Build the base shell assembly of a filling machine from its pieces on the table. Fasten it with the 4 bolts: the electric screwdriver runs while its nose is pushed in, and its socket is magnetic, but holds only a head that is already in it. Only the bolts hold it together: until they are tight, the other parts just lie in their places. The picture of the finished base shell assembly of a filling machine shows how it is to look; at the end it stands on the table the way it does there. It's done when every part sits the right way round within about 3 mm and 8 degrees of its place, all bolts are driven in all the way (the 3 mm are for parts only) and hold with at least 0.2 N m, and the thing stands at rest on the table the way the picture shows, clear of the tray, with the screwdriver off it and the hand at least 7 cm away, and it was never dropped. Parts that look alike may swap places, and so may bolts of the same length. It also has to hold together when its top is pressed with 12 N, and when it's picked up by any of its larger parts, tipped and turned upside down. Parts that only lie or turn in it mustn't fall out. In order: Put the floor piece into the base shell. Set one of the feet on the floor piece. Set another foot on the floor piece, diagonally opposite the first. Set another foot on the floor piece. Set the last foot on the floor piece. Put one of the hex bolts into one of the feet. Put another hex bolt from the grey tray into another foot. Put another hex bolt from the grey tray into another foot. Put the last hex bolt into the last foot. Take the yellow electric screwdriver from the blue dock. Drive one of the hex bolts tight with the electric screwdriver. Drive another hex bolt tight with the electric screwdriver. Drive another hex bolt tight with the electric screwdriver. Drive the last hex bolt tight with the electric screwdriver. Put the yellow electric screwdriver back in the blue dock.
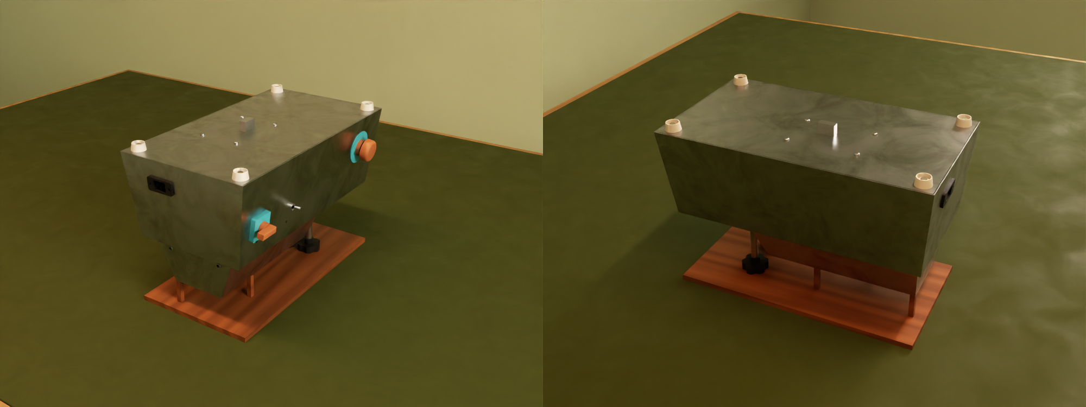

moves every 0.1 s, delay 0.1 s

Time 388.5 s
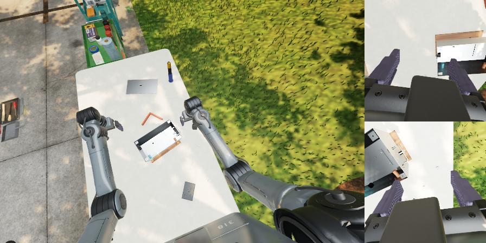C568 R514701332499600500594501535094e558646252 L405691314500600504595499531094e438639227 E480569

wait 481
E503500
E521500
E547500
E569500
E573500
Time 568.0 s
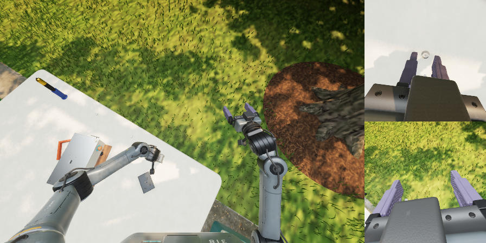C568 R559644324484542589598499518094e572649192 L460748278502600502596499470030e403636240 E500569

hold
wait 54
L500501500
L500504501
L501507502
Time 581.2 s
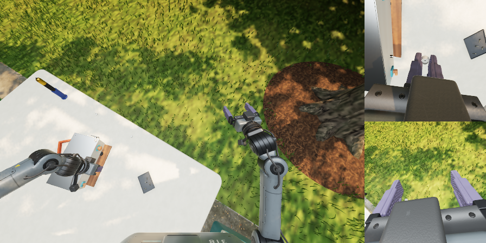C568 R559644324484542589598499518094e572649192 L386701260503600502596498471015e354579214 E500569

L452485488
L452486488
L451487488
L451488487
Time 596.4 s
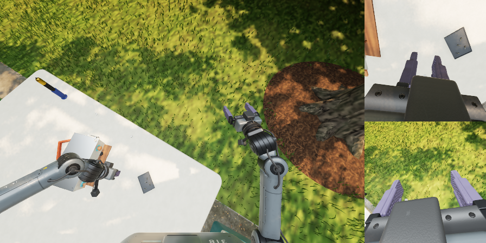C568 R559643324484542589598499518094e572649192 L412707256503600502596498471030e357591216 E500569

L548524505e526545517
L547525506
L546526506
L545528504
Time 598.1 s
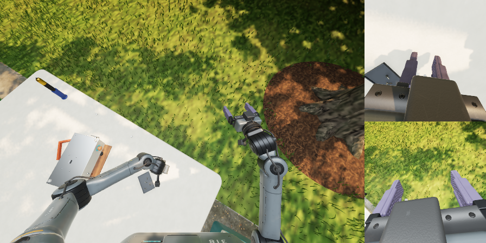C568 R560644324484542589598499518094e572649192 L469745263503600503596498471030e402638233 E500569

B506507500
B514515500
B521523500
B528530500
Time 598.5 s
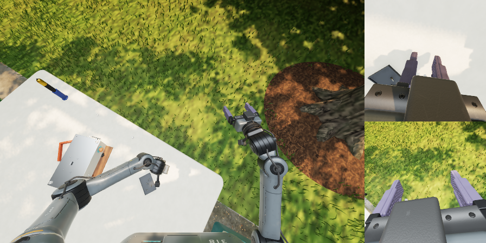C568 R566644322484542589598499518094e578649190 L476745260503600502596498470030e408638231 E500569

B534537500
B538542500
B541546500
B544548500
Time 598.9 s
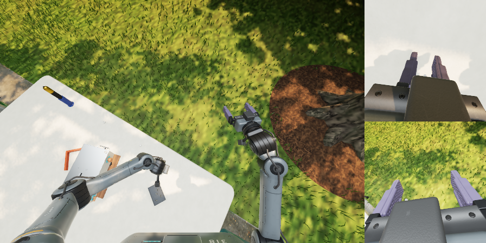C569 R561647326483542589598499520094e578652191 L472748263503600503596498472030e407641231 E500569

B544548500
B543548500
B542546499
B539542499
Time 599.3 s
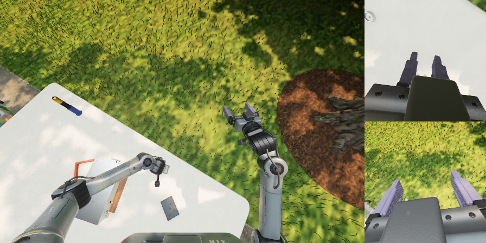C568 R560644326482542589598499520094e574649193 L471745262503600503596498472030e403638231 E500569

B534537500
B529532500
B523525500
B516517500
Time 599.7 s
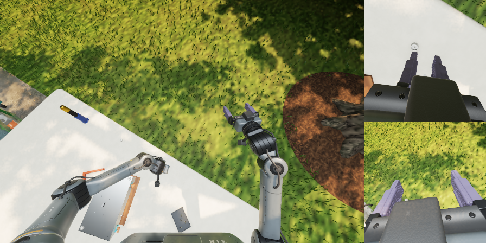C569 R563642326484542589598499518094e576647193 L473743264503600503596498471030e405637234 E500569

B508509500
hold
hold
hold
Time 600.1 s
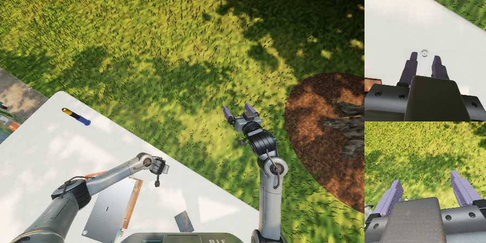C569 R562646322484542589598499518094e574651189 L472747260503600502595498470030e404640231 E500569

hold
hold
hold
hold
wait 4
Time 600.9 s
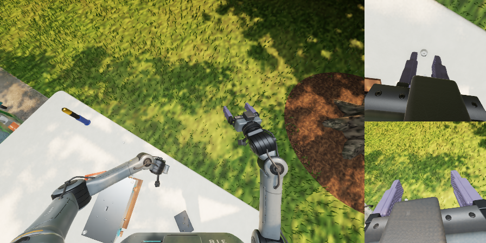C569 R562645325483542589598499519094e575650192 L472746263503600503596498471030e405640232 E500569

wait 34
L498501500
L497503499
L497506499
L499508500
hold
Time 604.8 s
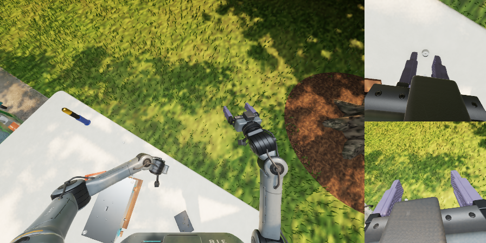C569 R562645325483542589598499519094e575650192 L471748262503600502596498471030e405639232 E500569

hold
L500500500
hold
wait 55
L500503500
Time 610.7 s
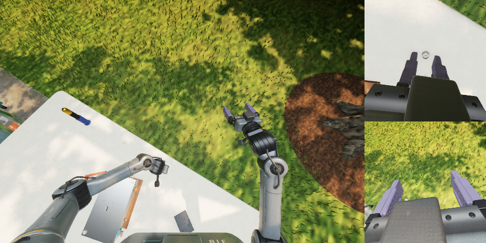C569 R562645325483542589598499519094e575650192 L471749262503600503596498471030e405640232 E500569

L501507500
L501509500
L501509500
L500506501
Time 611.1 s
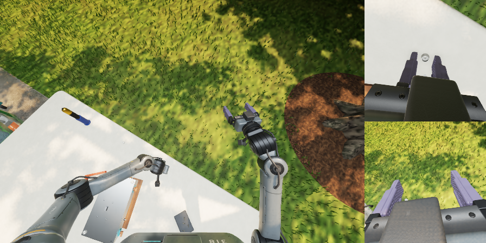C569 R562645325483542589598499519094e575650192 L472752262503600502596498471030e406640232 E500569

hold
L500500500
L500500500500500500479
hold
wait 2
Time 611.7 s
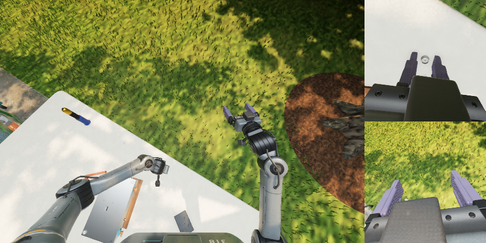C569 R562645325483542589598499519094e575650192 L472753263503600502596498471030e407641233 E500569

hold
hold
hold
L500500499500500500494
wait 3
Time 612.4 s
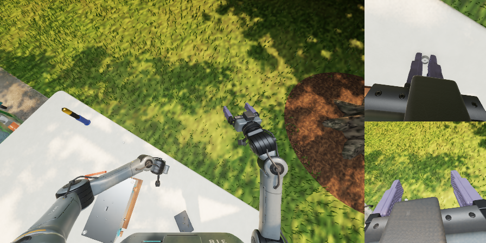C569 R562645325483542589598499519094e575650192 L472753262503600502596498471015e407641233 E500569

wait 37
L500498501
L500490501
L499480500
L497469498
L495460498e485493497
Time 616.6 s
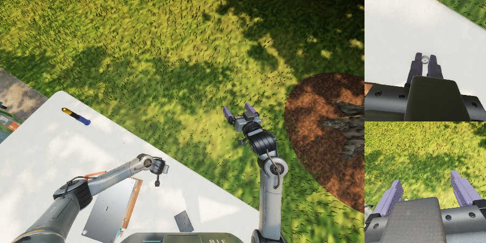C569 R562645325483542589598499519094e575650192 L472750263503600503596498471015e405640232 E500569

L491455499
L487453500
L482454498e483490500
L478456497e479483509
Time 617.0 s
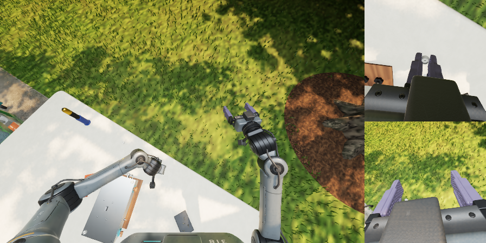C569 R562645325483542589598499519094e575650192 L468729262503600503596498471015e397636230 E500569

L473457497e473473518
L470459495e468463521
L467463494e466457518
L465466493e465453512
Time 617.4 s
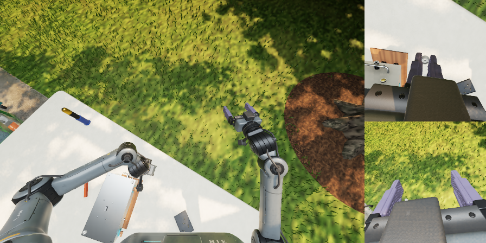C569 R562645325483542589598499519094e575650192 L457710260503600503596498471015e385625235 E500569

L462468493e465450504
L460471493e466451491
L458475493
L456478493
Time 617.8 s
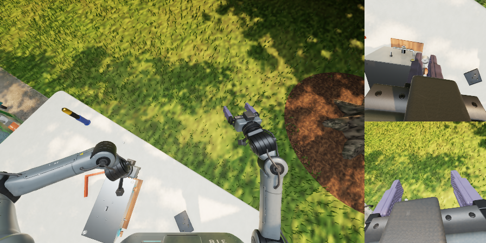C569 R562645325483542589598499519094e575650192 L440696257502600503596499471015e370604236 E500569

L454483493
L452488493
L452496493
L456506492
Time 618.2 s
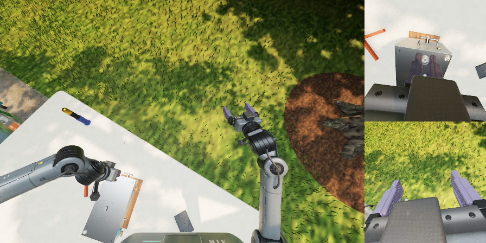C569 R562645325483542589598499519094e575650192 L420689254502600502596498471015e359585221 E500569

L467519494
L478527496
L490526498
L496519499
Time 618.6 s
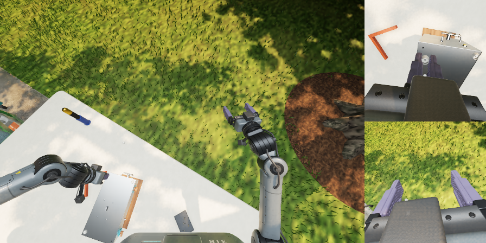C569 R562645325483542589598499519094e575650192 L406694251503600502596498471014e356576213 E500569

L499510501
L500503500
hold
hold
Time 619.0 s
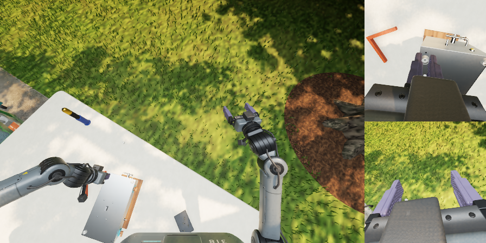C569 R562645325483542589598499519094e575650192 L404701251503600502596498471014e357579214 E500569

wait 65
L500502501
L502507502
L502510502
L502510502
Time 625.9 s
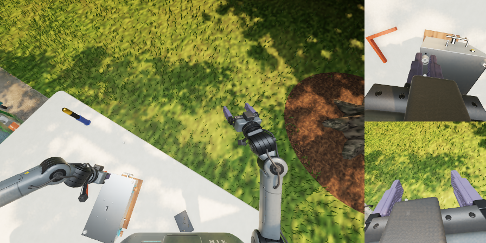C569 R562645325483542589598499519094e575650192 L404701251503600502596498471014e357580214 E500569

L500508501
L500507500
L500506499
hold
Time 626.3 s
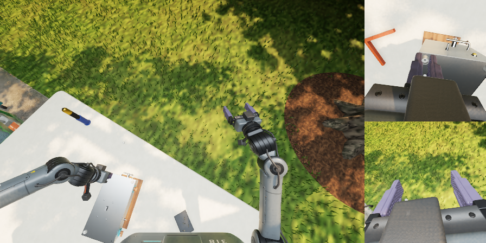C569 R562645325483542589598499519094e575650192 L405706252503600502596498471014e357583216 E500569

L500502500
hold
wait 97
L500502500500499500514
L500502500500499500510
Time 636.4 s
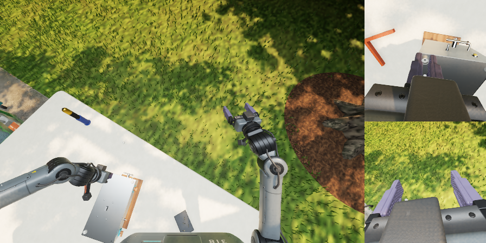C569 R562645325483542589598499519094e575650192 L405706252503600502596498471015e358583216 E500569

hold
hold
hold
hold
L500495500
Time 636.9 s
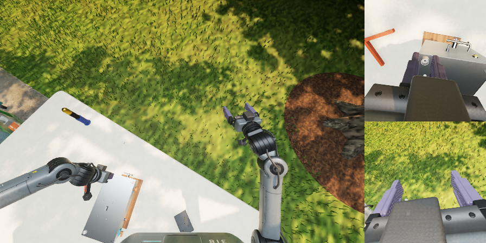C569 R562645325483542589598499519094e575650192 L405707252503600502596498472025e358583216 E500569

L500486500
L499479504
L498475510
L497481521
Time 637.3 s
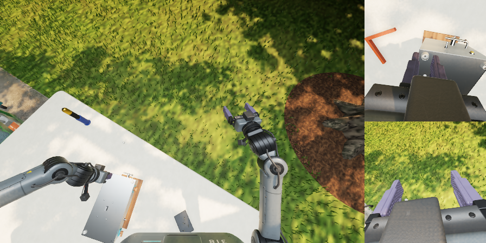C569 R562645325483542589598499519094e575650192 L405701252503600502596498472025e357580215 E500569

L496495532
L495510541
L494519545
L494525544500500500505
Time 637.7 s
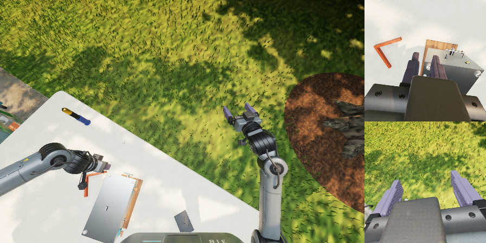C569 R562645325483542589598499519094e575650192 L403698263503600502596498472025e358584219 E500569

L495528542
L495531539
L496534537
L496536535e522526528
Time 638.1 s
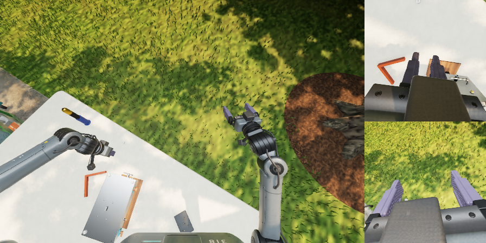C569 R562645325483542589598499519094e575650192 L400711284503600502596497472025e365597230 E500569

L495537533
L495539532
L497543529
L499543523
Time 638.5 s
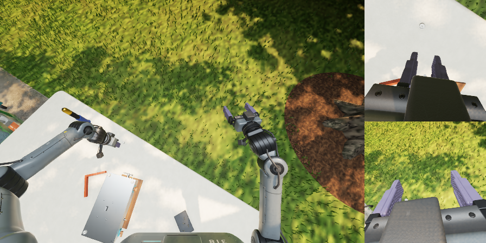C569 R562645325483542589598499519094e575650192 L399725297503600502596497472030e376608242 E500569

L499541516
L498535509
L498526504
L497515500500500501500
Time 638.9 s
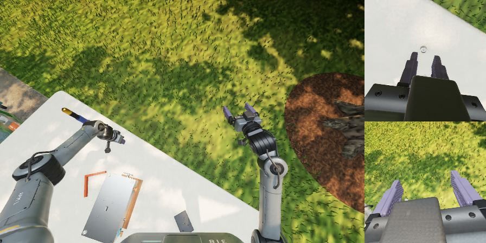C569 R562645325483542589598499519094e575650192 L398743306504600502596497472030e392619252 E500569

L498506499
hold
hold
hold
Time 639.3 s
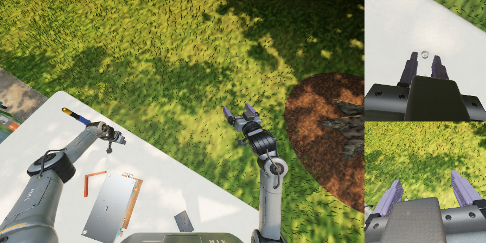C569 R562645325483542589598499519094e575650192 L397749307503600502596498472030e396622254 E500569

hold
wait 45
L500505500
L499510501
L501511501
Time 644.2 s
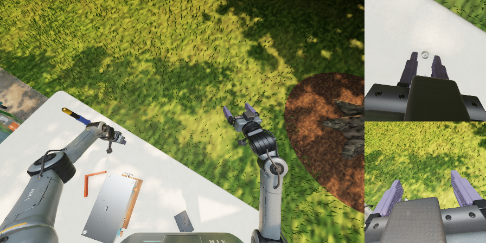C569 R562645325483542589598499519094e575650192 L397749307503600502596498472030e397622254 E500569

L501510501
L499506500
hold
L499500500
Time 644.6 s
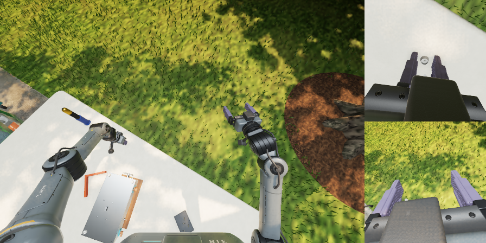C569 R562645325483542589598499519094e575650192 L397753307503600502596498472030e404625256 E500569

L500500500500500500479
hold
hold
hold
hold
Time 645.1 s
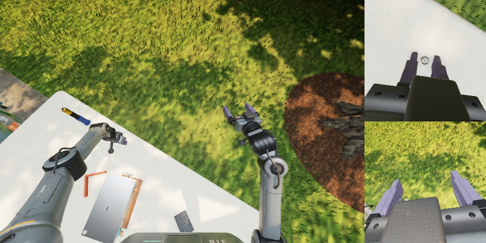C569 R562645325483542589598499519094e575650192 L397753307503600502596498472030e404625256 E500569

hold
hold
hold
L500500500500500500493
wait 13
L500499500
L499491500
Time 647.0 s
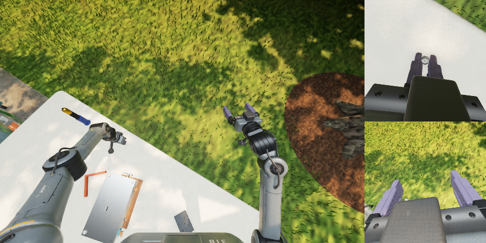C569 R562645325483542589598499519094e575650192 L397753307503600502596498472015e404625256 E500569

L499481499
L500467497
L505457494e456473483
L512453490
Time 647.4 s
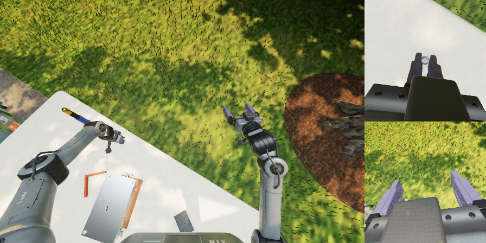C569 R562645325483542589598499519094e575650192 L397745306502600502596498472015e392620252 E500569

L518454487
L522457485
L524460483
L527461480
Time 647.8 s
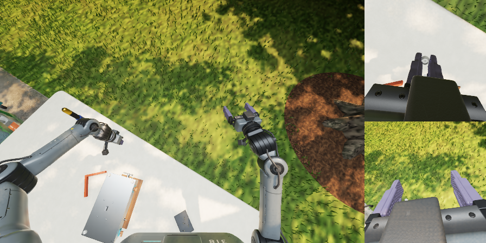C569 R562645325483542589598499519094e575650192 L404725301502600503596499472015e377609244 E500569

L529462479
L530462478
L529463479
L527465480e495489501
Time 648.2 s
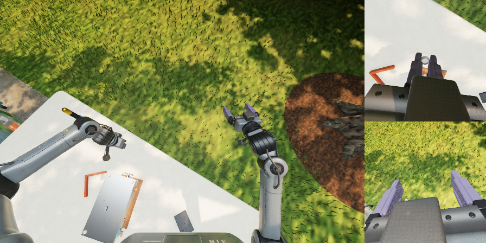C569 R562645325483542589598499519094e575650192 L416708292502600503596498472015e371603240 E500569

L524468483
L517474488e498490506
L512482493
L506491497e500494506
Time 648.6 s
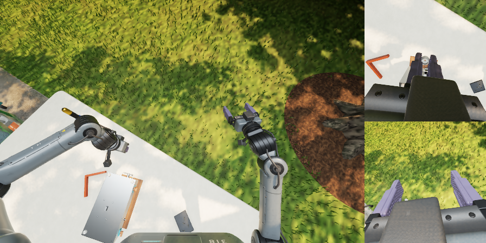C569 R562645325483542589598499519094e575650192 L426694285502600503596499472015e369599241 E500569

hold
hold
L500500501
hold
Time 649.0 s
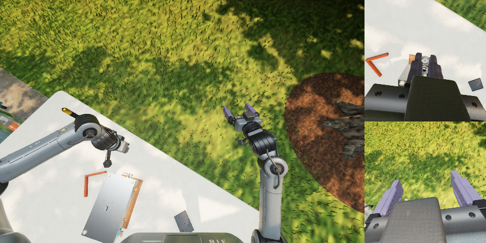C569 R562645325483542589598499519094e575650192 L428691284502600502596498472015e369597242 E500569

B496499505
B487497516
B475495531
B463493545
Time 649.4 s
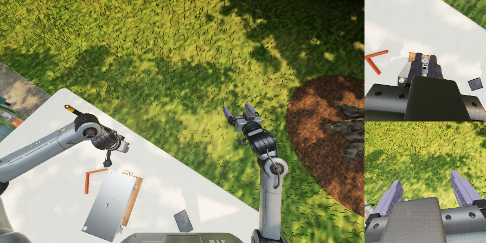C569 R560644322483542589598499519094e573649190 L425690282502600502596498472015e368596242 E500569

B454490556
B448488564
B444487570
B442486572
